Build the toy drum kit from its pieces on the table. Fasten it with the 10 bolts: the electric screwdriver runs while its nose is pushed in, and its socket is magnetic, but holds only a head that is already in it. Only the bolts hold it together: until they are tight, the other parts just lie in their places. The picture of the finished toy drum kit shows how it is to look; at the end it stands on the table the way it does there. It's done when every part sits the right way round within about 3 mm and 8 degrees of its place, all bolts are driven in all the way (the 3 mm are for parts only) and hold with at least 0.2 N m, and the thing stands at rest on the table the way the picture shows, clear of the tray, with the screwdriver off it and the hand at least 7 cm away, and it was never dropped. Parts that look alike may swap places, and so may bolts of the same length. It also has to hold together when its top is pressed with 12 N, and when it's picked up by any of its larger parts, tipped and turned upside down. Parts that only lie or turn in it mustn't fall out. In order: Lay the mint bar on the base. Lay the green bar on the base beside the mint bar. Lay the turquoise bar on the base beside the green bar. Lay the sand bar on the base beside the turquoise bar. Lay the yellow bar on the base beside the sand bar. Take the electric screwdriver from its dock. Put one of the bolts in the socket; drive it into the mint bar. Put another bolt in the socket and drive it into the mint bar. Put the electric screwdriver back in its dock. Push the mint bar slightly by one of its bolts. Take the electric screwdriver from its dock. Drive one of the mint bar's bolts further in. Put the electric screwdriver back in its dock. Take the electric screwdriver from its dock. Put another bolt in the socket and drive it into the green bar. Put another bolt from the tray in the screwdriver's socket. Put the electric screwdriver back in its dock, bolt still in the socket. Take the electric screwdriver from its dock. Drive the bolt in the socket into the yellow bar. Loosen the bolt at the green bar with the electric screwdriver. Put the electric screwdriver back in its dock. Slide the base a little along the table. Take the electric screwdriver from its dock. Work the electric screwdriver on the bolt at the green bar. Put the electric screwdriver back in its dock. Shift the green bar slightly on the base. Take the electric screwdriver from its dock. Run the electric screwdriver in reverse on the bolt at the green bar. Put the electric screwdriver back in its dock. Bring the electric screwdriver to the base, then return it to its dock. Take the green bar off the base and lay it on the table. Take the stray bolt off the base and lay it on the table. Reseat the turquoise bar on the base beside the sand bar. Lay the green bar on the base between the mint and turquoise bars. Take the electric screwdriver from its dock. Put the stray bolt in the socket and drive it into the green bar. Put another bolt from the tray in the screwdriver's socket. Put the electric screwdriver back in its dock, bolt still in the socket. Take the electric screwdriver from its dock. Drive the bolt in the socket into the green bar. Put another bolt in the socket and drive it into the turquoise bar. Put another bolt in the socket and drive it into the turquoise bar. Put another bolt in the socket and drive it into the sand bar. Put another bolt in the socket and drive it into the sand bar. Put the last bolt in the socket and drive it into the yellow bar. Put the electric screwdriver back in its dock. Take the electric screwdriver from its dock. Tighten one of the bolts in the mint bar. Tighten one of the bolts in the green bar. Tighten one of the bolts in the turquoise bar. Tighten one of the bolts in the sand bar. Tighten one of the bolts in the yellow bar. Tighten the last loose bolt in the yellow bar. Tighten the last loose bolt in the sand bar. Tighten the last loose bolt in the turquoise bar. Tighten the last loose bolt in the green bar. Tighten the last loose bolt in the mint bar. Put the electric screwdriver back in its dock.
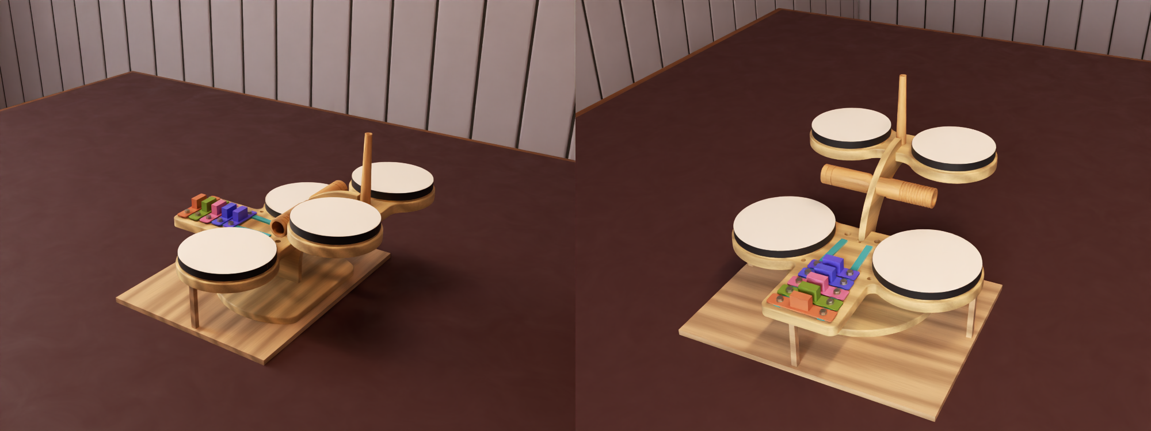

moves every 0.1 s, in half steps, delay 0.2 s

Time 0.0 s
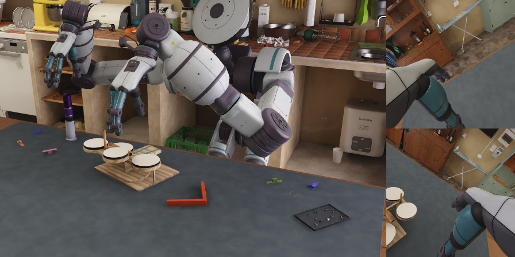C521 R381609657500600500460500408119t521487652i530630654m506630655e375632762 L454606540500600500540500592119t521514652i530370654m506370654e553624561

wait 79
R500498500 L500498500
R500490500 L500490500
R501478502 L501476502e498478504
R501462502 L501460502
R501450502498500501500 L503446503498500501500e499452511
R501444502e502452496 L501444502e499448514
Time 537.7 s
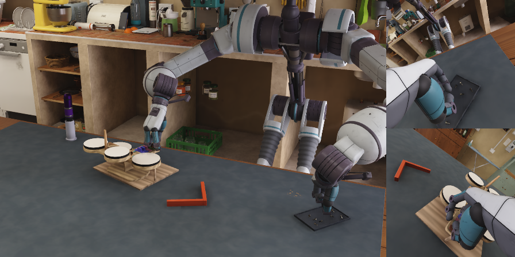C521 R463678652500600500456500410000t515551631i536569634m509556587e457642788 L602689558504600503496503400000t524455633i527428636m509446593e672602598

Rt499501501i500500501m500500501
Rt503497502i498500501m500499505
Ri497501501m500499505
Rt505499502i496500500m500499504
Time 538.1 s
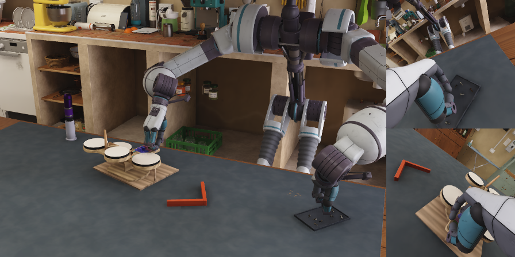C521 R463678652500600500456500410000t519547631i531573635m509556588e457642788 L602689558504600503496503400000t524455633i527428636m509446593e672602598

Rt502504501i498496500
hold
Rt500504500i500495500
Rt500504500i501495500
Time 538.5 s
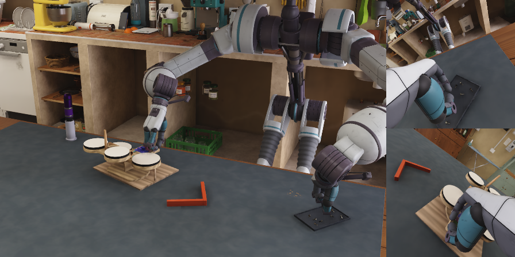C521 R463678652500600500456500410000t524547633i527571635m509554593e457642788 L602689558504600503496503400000t524455633i527428636m509446593e672602598

Rt500499500i500499500
Rt500502499i500497499m500500498
Rt501505497i501495497m500499496
Rt501506497i501494497
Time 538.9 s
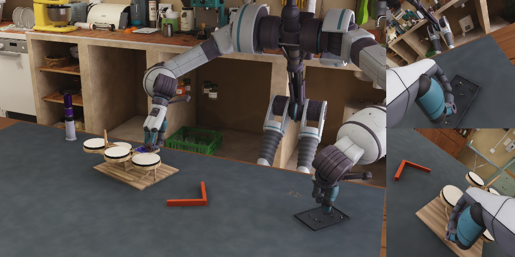C521 R463678652500600500456500410000t524549633i527567635m509554592e457642788 L602689558504600503496503400000t524455633i527428636m509446593e672602598

Rm500500496
Rm500500496
Rm500500496
Rm500500496
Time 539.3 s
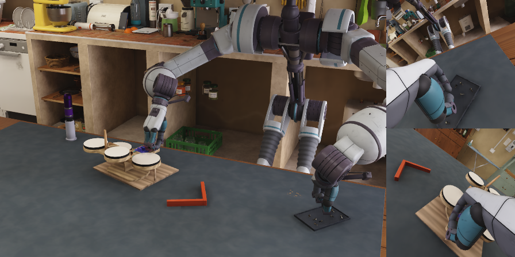C521 R463678652500600500456500410000t524551632i528566635m509554588e457642788 L602689558504600503496503400000t524455633i527428636m509446593e672602598

Rm500500496
Rm500500496
Rm500500497
Rm500501497
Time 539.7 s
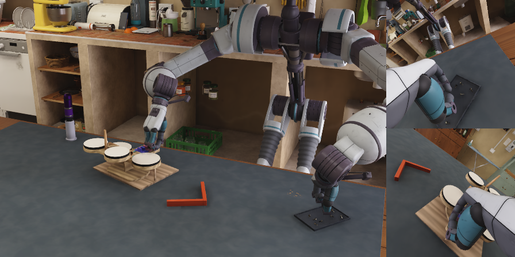C521 R463678652500600500456500410000t524551632i528566635m509554582e457642788 L602689558504600503496503400000t524455633i527428636m509446593e672602598

hold
Rm500502499
Rm500501499
hold
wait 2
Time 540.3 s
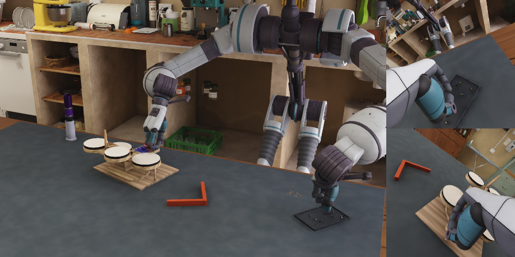C521 R463678652500600500456500410000t524551632i528566635m509556578e457642788 L602689558504600503496503400000t524455633i527428636m509446593e672602598

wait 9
Re529546494
hold
Ri501496498
Rt501504498
hold
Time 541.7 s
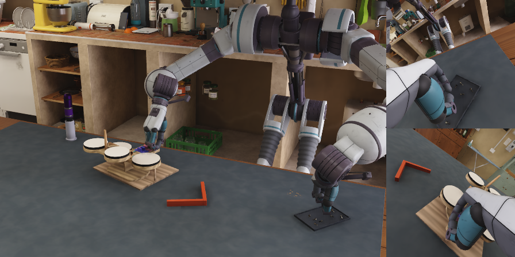C521 R463678652500600500456500410000t524551632i528566635m509556578e461647788 L602689558504600503496503400000t524455633i527428636m509446593e672602598

Ri500497498
Rt500503499
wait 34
R500498500
R500496500
R500492500t500501499i500499499m500500502
R500488500t500496500i499504500m500499508
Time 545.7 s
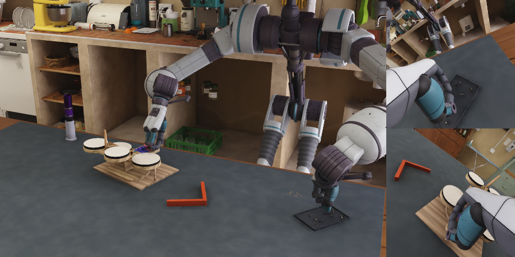C521 R463678652500600500456500410000t524550633i528566635m509556578e461647788 L602689558504600503496503400000t524455633i527428636m509446593e672602598

R497486502t500492501i499507501m500500510
R493486507t500492501i499507501
R487486510m500500503
R482486513m500500503
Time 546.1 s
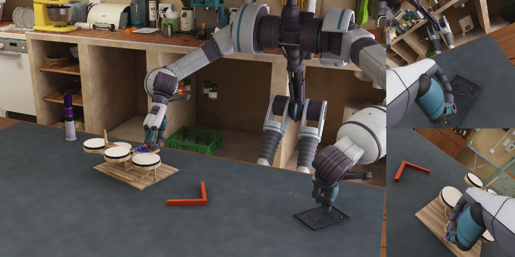C521 R463676652500600500456500410000t524545633i527572635m509555587e460646788 L602689558504600503496503400000t524455633i527428636m509446593e672602598

R481488514
R482492513m500500503
R487496510
R490496506
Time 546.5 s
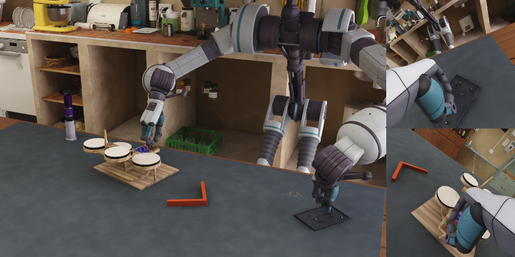C521 R459673655500600500456500410003t524541633i527575636m509555591e459642791 L602689558504600503496503400000t524455633i527428636m509446593e672602598

R495498503m500499501
hold
hold
hold
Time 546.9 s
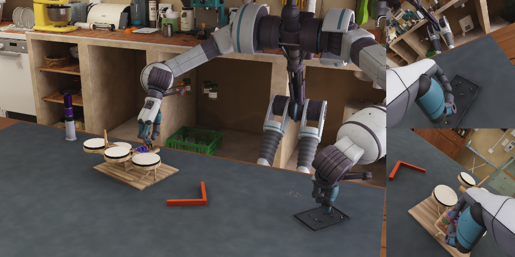C521 R458672656500600500456500410003t524541633i527575636m509554592e458641792 L602689558504600503496503400000t524455633i527428636m509446593e672602598

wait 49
R497500502
R490502506
R482502516
R474504526
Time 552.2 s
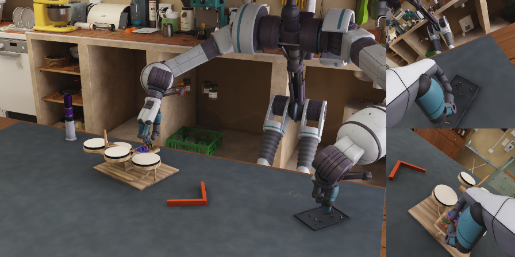C521 R456673657500600500456500410003t524541633i527575636m509554593e458641793 L602689558504600503496503400000t524455633i527428636m509446593e672602598

R469502529
R469502526
R475500520
R482500516
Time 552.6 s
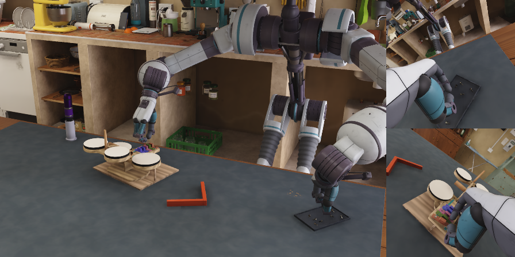C521 R450673662500600500456500410003t524541633i527575636m509554593e458636800 L602688558504600503496503400000t524455633i527428636m509446593e672602598

hold
R496500505
hold
R500500500
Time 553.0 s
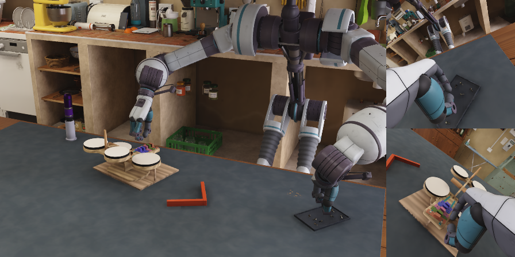C521 R448673664500600500456500410003t524541633i527575636m509554593e458633802 L602689558504600503496503400000t524455633i527428636m509446593e672602598

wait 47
R500498500
R500494500
R500486500t500499500i500501500
R500470500t500496500i499505500
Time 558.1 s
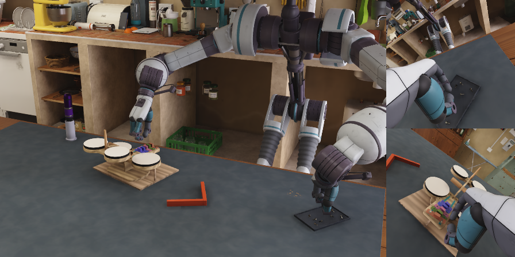C521 R449672664500600500456500410003t524541633i527575636m509554593e457633802 L602689558504600503496503400000t524455633i527428636m509446593e672602598

R498454504t500492500i499508499
R490438506t500490501i499510499
R481428512t500490501i499510500
R475416513t500490500i498510501
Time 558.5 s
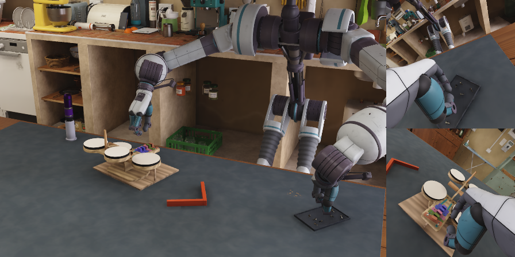C521 R448664665500600500456500410014t524534634i526583635m509554593e455629802 L602689558504600503496503400000t524455633i527428636m509446593e672602598

R472410515t499489506i498510507
R467410518t497491508i498506507
R461414524i498505507
R450432533t498498503
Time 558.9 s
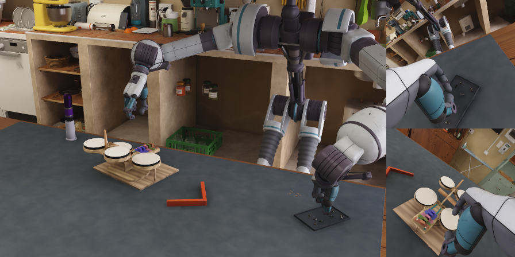C521 R441643669500600500456499410035t522520641i523596642m509554593e452618804 L602689558504600503496503400000t524455633i527428636m509446593e672602598

R441454541t499499502
R430476546i500501500
R422492546t502499501
R426502544
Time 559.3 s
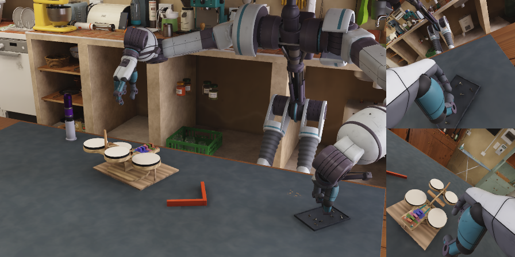C521 R430634676500600499456499410037t521518643i522598645m509554593e453617808 L602689558504600503496503400000t524455633i527428636m509446593e672602598

R434502541
R451500531
R469498519
R486500508
